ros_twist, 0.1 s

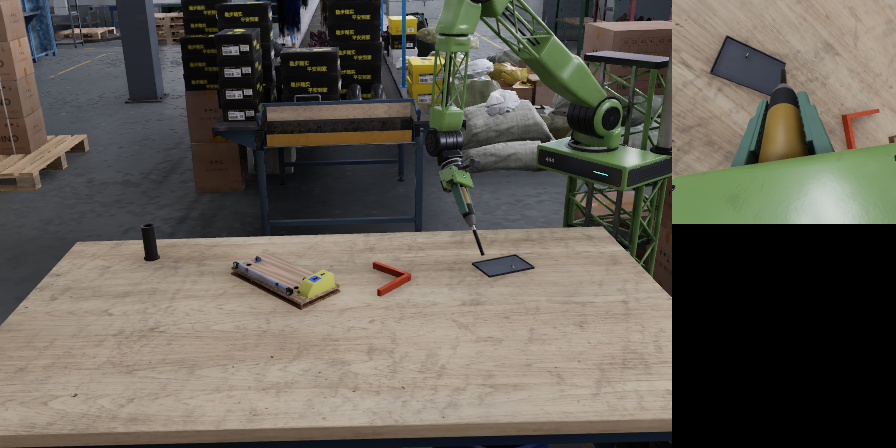R 706 86 139, 18 66 -73, 86 25 44, 34. Base. Camera 2016 1425 845, -50 -78 -37, -83 55 -3

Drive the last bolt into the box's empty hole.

twist: {linear: {x: -0.071, y: 0.007, z: -0.010}, angular: {x: 0.17, y: 0.38, z: -0.55}}
gripper: {position: 0.024}
cmd_vel: {linear: {x: 0.000, y: 0.000}, angular: {z: 0.00}}
